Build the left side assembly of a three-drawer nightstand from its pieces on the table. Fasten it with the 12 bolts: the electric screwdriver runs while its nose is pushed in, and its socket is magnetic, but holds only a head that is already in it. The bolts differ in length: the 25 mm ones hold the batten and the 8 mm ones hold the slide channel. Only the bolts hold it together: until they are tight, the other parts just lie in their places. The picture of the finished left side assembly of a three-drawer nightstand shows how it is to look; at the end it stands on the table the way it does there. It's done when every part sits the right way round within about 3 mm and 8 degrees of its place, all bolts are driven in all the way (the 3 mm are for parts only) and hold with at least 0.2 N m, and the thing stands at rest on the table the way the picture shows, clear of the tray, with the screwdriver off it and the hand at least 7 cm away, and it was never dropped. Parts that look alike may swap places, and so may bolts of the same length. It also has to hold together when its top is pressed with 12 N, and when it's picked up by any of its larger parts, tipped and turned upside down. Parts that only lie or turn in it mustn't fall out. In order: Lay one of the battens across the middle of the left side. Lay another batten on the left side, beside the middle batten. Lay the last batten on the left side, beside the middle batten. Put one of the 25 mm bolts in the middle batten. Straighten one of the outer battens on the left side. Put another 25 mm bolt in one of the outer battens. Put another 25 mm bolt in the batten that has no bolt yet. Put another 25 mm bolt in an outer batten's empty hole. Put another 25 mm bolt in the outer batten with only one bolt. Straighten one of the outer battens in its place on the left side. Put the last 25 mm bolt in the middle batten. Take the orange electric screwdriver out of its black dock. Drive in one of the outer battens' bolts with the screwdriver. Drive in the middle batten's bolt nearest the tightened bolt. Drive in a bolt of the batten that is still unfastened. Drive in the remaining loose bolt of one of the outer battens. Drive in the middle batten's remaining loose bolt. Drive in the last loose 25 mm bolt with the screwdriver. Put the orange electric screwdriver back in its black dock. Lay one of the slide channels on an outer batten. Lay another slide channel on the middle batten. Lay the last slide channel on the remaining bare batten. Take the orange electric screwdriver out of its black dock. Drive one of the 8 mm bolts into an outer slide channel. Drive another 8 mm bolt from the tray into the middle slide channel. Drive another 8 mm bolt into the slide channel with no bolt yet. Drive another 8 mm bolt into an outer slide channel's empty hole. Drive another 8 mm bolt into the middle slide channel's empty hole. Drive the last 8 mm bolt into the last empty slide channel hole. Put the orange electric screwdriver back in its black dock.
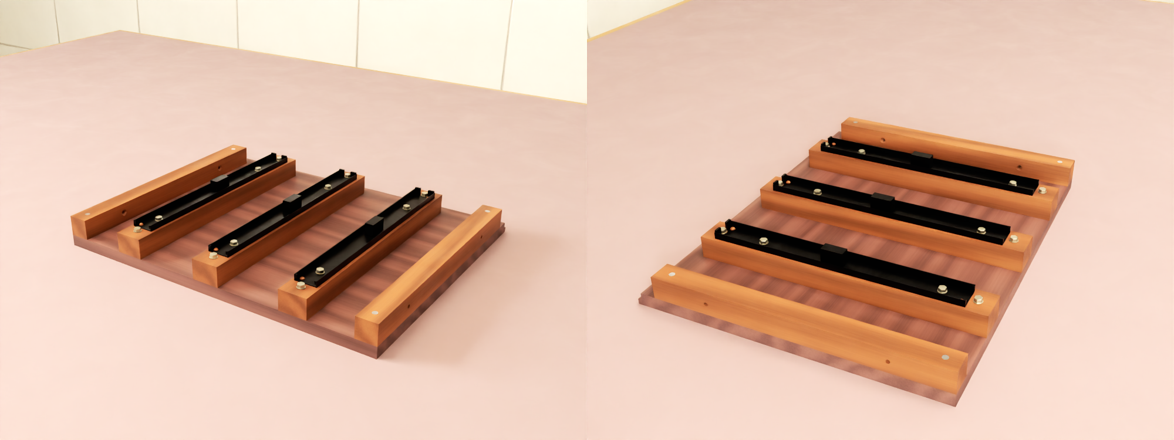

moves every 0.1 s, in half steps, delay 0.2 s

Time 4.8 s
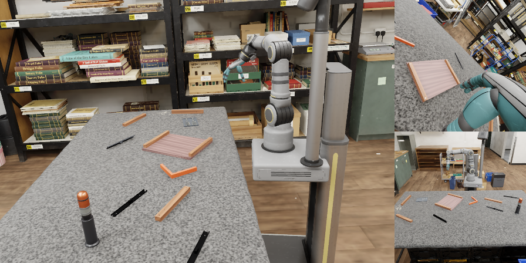C522 R540599680500600500401500514081t513490603i518589604m503589605e579555602

R498500500
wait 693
R492502497
R483508492t500501501i500499501m500498500
R461518480500502500500t500507501i500493501m500493500
R442530468t500511501i500488501m500488500
R420542455500504500500t500514501i500490500m500488500
R405550445t500512500i500494499m500488500
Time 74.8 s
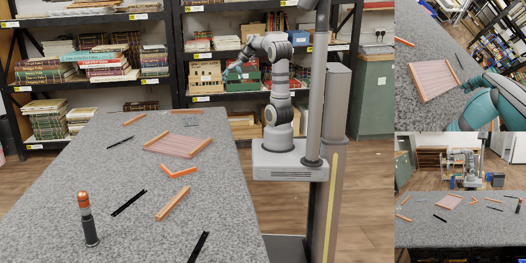C522 R538600679500600500401500514081t513492604i518585605m503587605e579555601

R394554440500504500500t500511500i500493499m500488500
R388554439500504500500t500505500i500491500m500495500
R386554441500504500500t500504500i500496500m500496500
R386554441500504500500t500499500m500499500
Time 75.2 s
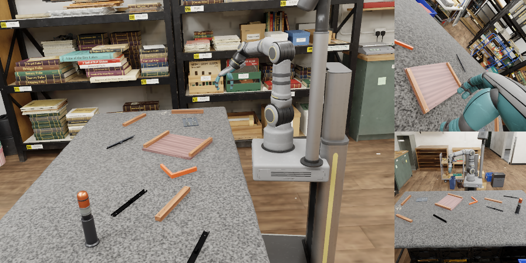C522 R524607671500600500401500516052t513508605i518574606m503571605e580555598

R387554443500504500500t500505500i500498500m500497500
R388552440500504502500t501511499i500493499m500496499
R386552441500504502500t501518497i500489498m500494498
R386552439500504502500t500498500i500501500m500501500
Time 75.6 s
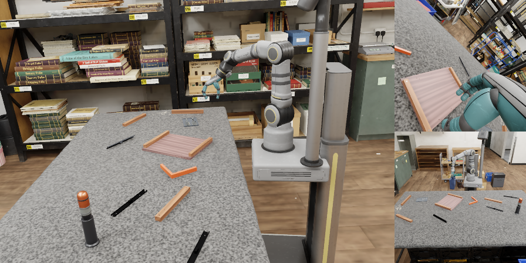C522 R507616662501600500402501519045t513510605i518569606m503568605e578555598

R386554439500504500500
R386556441500504500500t499490501i500505501m500503501
R386556441500504502500
R386554441500504502500
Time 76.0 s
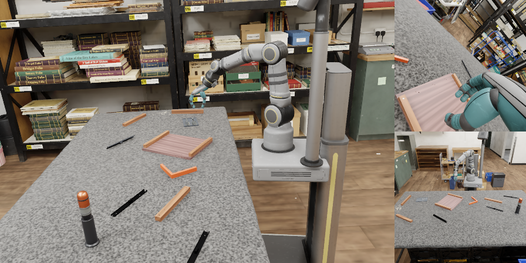C522 R489624653501600500402501521036t513517604i518565605m503566605e573555602

R394552434500504502500
R405550425500506502500
R423548412500506502500
R446546398500506502500
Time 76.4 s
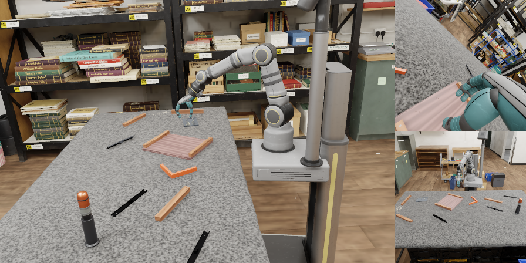C522 R472633643501600500403501523042t513512604i518566606m503567605e563557608

R469542387500508502500
R486538379500508502500
R495536374500508500500
R501536369500508500500
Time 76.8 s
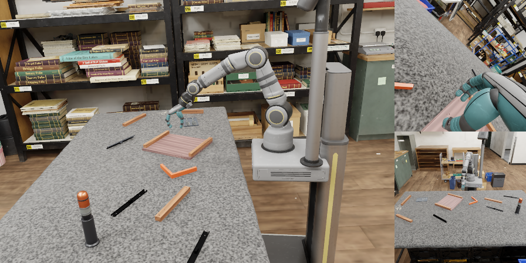C522 R462640628500600500404501527042t513512604i518566606m503567605e556560606

R501536367500508500500
R501534367500508500500
R501534367500508500500
R499532367500508500500
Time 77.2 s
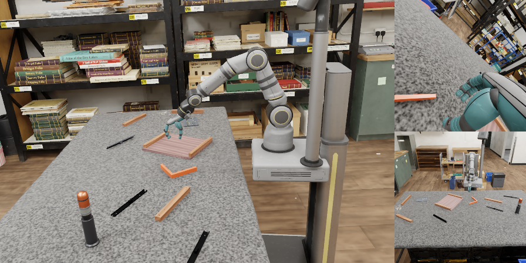C522 R461646608500600500405500531042t513512604i518566606m503567605e554560597

R500530365500510500500
R500532363500510502500e479520442
R500532363500510502500
R498530365500508502500
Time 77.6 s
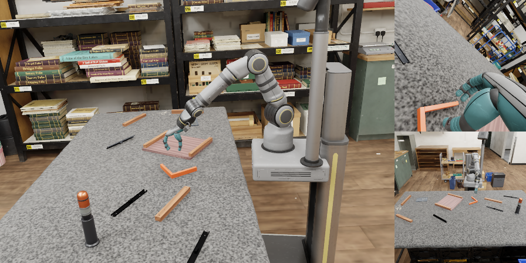C522 R461651587501600501406501535042t513512604i518566606m503567605e551561587

R496528366498508500500
R494530366498508500500
R496532366498508500500
R497534367500508500500
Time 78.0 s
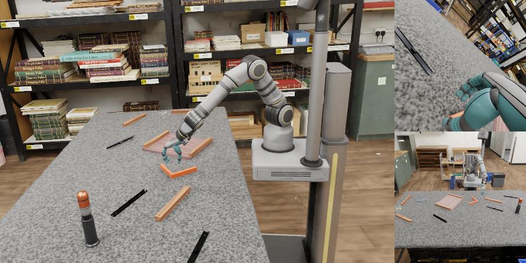C522 R461656565500600501408500540042t513512604i518566606m503567605e547566578

R500534375500508500500
R503530385
R504524411498504500500
R503516437498504500500
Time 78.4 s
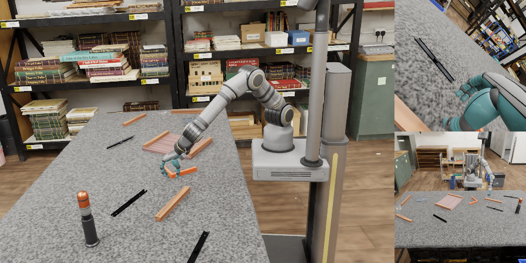C522 R460661544501600501410500544042t513512604i518566606m503567605e543574568

R502508466
hold
R501500494
R500500500
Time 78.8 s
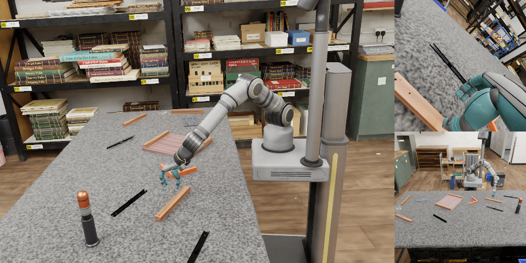C522 R461665532501600500411500546042t513512604i518566606m503567605e541580562

hold
hold
hold
hold
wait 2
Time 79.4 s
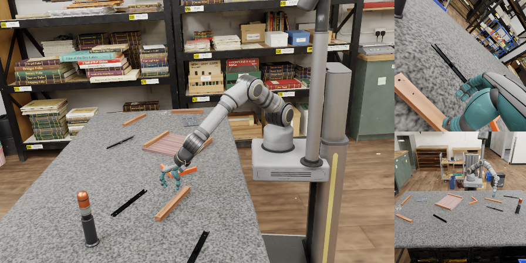C522 R461665531501600500411500546042t513512604i518566606m503567605e541580561

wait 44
R500500502
R500506502
R502516502
R504532504
R504548504500498502500
R504564502
R504570500
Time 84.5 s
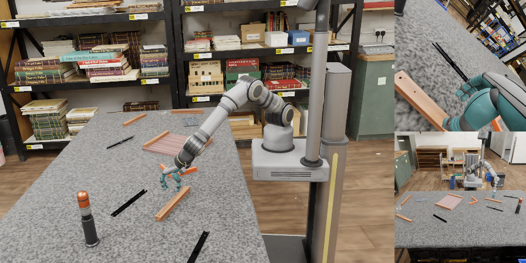C522 R461668531501600500411500546042t513512604i518566606m503567605e541581561

R504564500
R504552500
R504534502
R502522502
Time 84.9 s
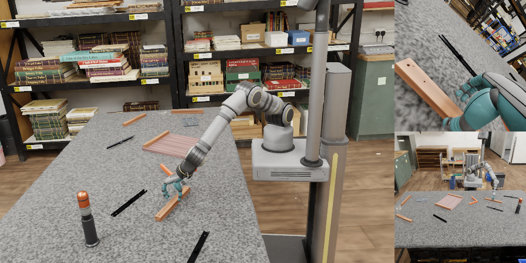C522 R462678531500600500411500546042t513512604i518566606m503567605e540586558

hold
hold
hold
hold
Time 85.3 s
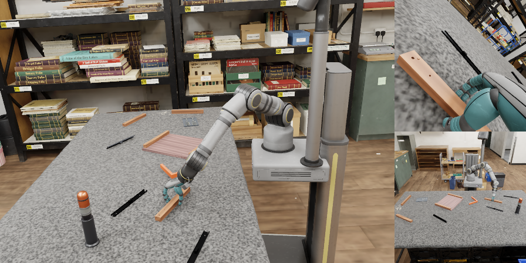C522 R462682531500600500411500545042t513512604i518566606m503567605e539588556

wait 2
Rt500501500i500499500
Rt500506500i500495500m500495500
Ri500495500
Ri500494500m500495500
Rt500504500i500494500m500495500
Rt500504500i500494500m500495500
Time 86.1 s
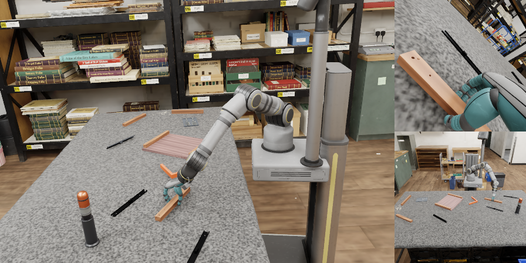C522 R462682531500600500411500545033t513517604i518562606m503562605e539588556

Rt500504500i500496500m500495500
Rt500504500i500500499m500495500
Rt500502500m500495500
Rt500503499i500496499m500500499
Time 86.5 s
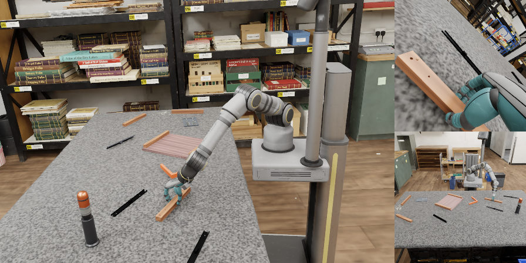C522 R462682531500600500411500545024t513521605i518557606m504557605e539588556

Rt500507498i500493499m500499499
Rt501511497i500491498m500497498
hold
Rm500496499
hold
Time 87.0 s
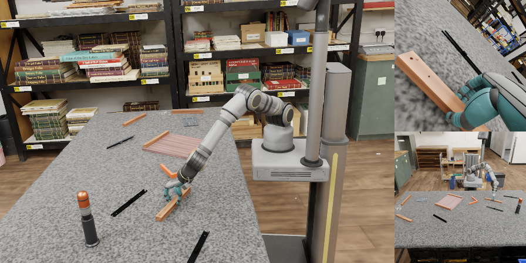C522 R462682531500600500411500545021t513522604i518555605m503556605e539588556

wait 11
R500496502
R500490502
R500474502
R500456504
R499434508
R500418516
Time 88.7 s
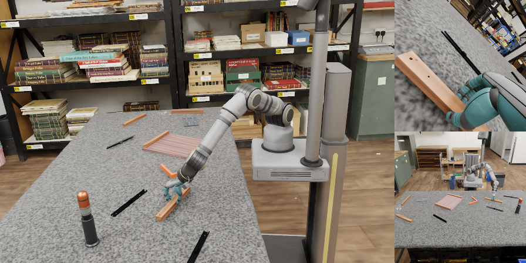C522 R462681531500600500411500545021t513522604i518555605m503556605e539587556

R500418534
R501428558
R500450585
R498472607
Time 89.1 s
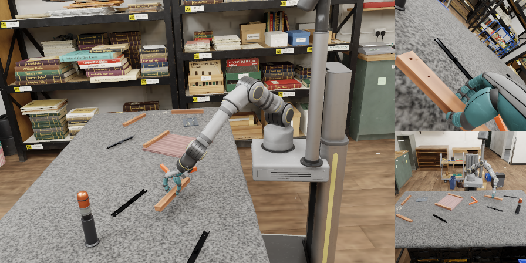C522 R462670533499600500411499545021t513522604i518555605m503556605e542581560

R496488623500502498500
R495496631
R495498633
R497500633502502500500
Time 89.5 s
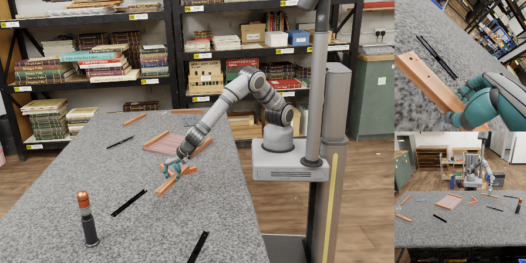C522 R462664548500600500411500545021t513522604i518555605m503556605e544573567

R499500633
R500502635500502500500
R498504637500502498500
R498506637
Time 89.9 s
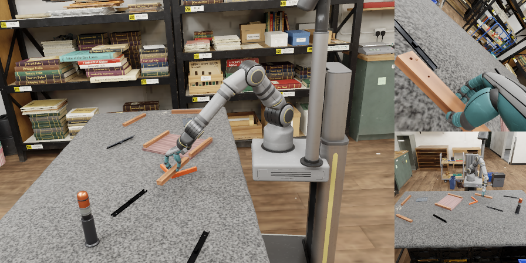C522 R461664568500600501411500546021t513522604i518555605m503556605e545569574

R498506637
R498502637500502500500
R496502637
R496504637
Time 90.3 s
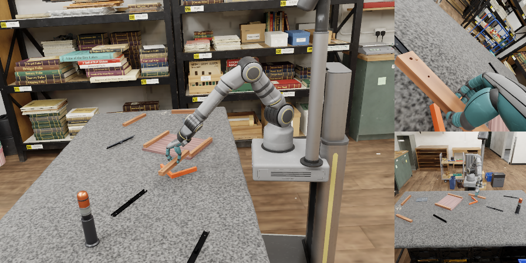C522 R461665589501600500412501547021t513522604i518555605m503556605e544567582

R498506637500502500500
R500506639
R500506639500502500500i499492498
R498504639
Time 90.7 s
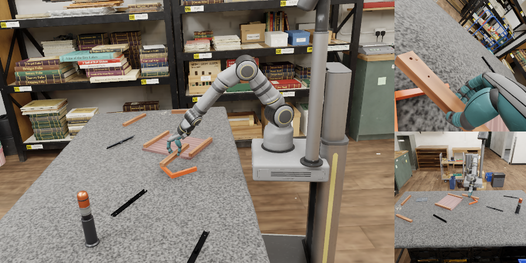C522 R460666611501600500412501548021t513522604i518555605m503556605e542567590

R498502637
R500502637500502500500
R500500637
R498500637
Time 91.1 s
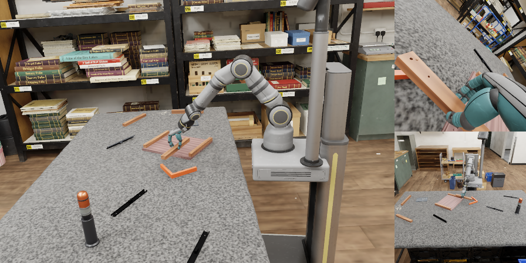C522 R460667632501600500412501548021t513522604i517555605m503556605e540568604

R496500637
R496502637500502502500
R497502629
R498500617
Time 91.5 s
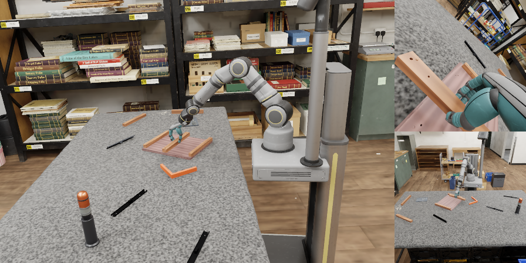C522 R460667653501600500413501549021t513522604i517555605m503556605e541572621

R498500591498502500500
R501498564e516532549
R502498538
hold
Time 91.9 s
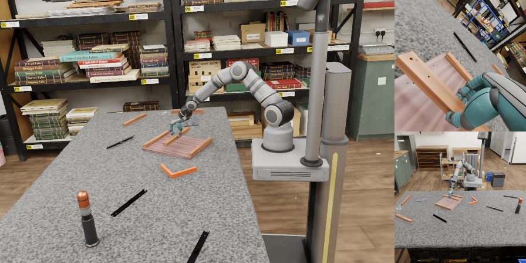C522 R459668672501600500413501549021t513522604i517555605m503556605e543580634

hold
hold
hold
hold
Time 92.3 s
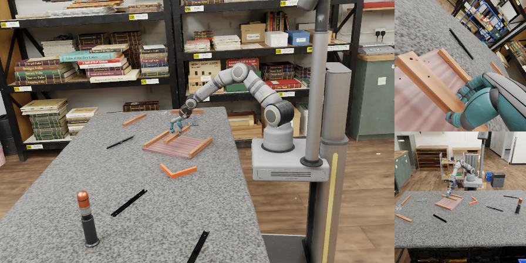C522 R459667677501600499413501550021t513522604i517555605m503556605e545582638

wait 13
R500500500t500509498
R500504500
R500510498500500502500
R500520498t501510498
R502530500
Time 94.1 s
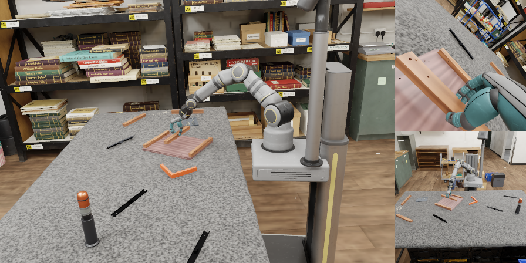C522 R459668677501600499413501550021t512522604i517555605m503556605e545582638

R502540502500498502500
R502542502
R502540500m500498499
R502534500500500502500
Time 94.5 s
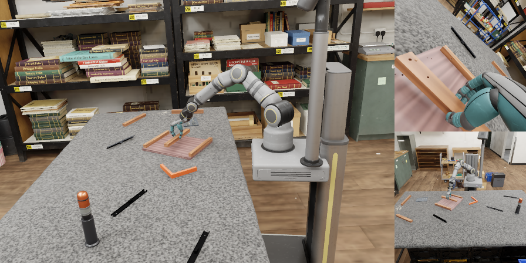C522 R460673677500600500413500550021t512522604i517555605m503555605e544584638

R502524500
R502520500
R500514500
R500508500
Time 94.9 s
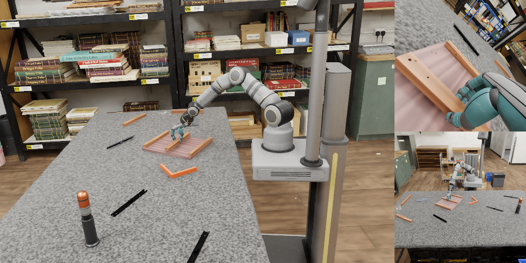C522 R460678677499600500413500549021t512522604i517555605m503556605e542586639

R500504500
hold
hold
hold
hold
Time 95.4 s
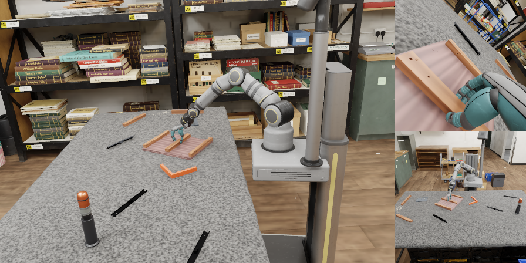C522 R460679677499600500413499549021t512522604i517555605m503556605e541587639

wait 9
R498502500
R498502502
R496502502
hold
hold
Rt501511497m500497499
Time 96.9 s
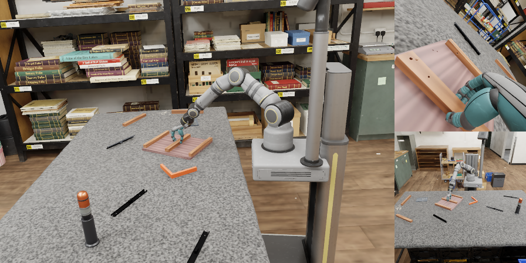C522 R460680677499600500413499549021t512521604i517554605m503555605e541587639

Ri500495499
hold
hold
hold
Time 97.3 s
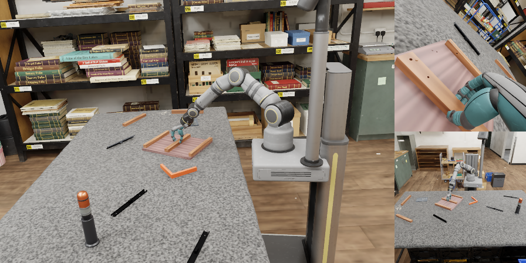C522 R460679677499600500413499549016t513525604i517552604m503554604e541587639

hold
hold
hold
hold
hold
hold
Ri500494499
hold
Ri500494498
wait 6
Rt501507499i500495499
Rt500503499i500498499m500499500
Rt500499500i500501500m500501500
hold
Rt500499500i500502500m500502500
Rt500498500i500502500m500503500
Rt500495500i500505500m500505500
Rt500492500i500509500m500507500
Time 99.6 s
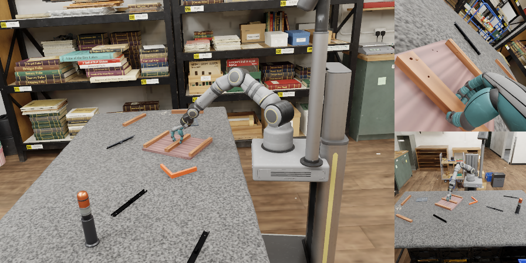C522 R460680677499600500413499549019t513522604i518553605m503555604e541587639

Ri500509501m500506501
Rm500504501
Ri500503500
Rt500499501m500501500
